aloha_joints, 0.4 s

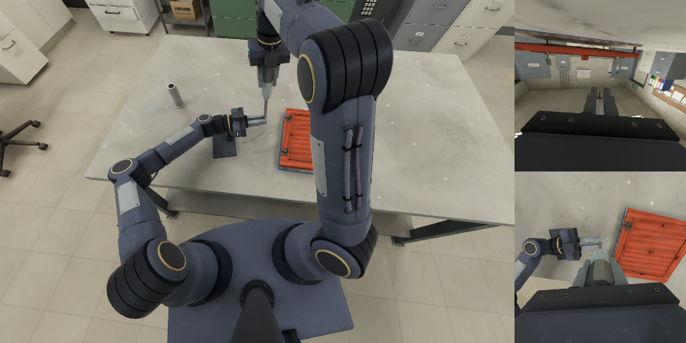R joints -38 44 -41 62 7 84 5, 558 -125 266, 0 0 -100, -1 -100 0, 34. L joints 29 99 68 71 -7 43 77, 559 -117 93, -1 -100 0, 100 -1 0, 11. Torso joints 454. Base. Camera 37 -10 688, 45 -7 -89, -16 -99 0
[0.503, 1.720, 1.192, 1.235, -0.115, 0.758, 1.351, 0.10, -0.659, 0.764, -0.710, 1.084, 0.121, 1.462, 0.094, 0.31, 0.454, 0.000, 0.000, 0.000]

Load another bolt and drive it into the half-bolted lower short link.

[0.503, 1.721, 1.192, 1.235, -0.115, 0.758, 1.350, 0.10, -0.657, 0.757, -0.710, 1.050, 0.116, 1.500, 0.095, 0.01, 0.454, 0.000, 0.000, 0.000]
